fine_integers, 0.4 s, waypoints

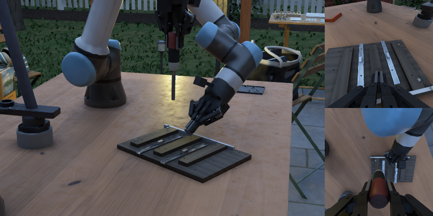R 374 136 1053, 0 0 -100, 87 -50 -1, 31. L 439 93 820, -49 -58 -65, -76 65 0, 2. Camera 687 -1263 1324, -23 92 -31, 97 24 0
37373,13567,105338,-27114,-15742,33,3123,43928,9335,82045,9756,-21031,4479,176

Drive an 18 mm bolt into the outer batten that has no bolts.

38213,13654,105945,-27155,-15772,59,996,46931,12798,87405,9750,-20934,4527,0
